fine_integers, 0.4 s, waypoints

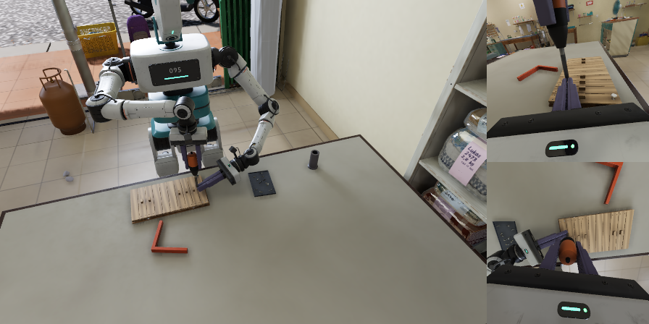R 475 -1 952, -1 0 -100, -23 -97 0, 38. L 471 10 819, 24 -94 -24, -97 -24 0, 2. Base. Camera 1398 -36 1761, -73 18 -66, 26 97 -2
47487,-112,95229,31169,-3679,-79,3753,47083,993,81932,15840,-12376,12456,161,0,0,0

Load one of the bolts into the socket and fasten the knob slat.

47409,-155,95390,31175,-3749,-51,2754,46998,1009,81853,15956,-12304,12343,961,0,-1,0
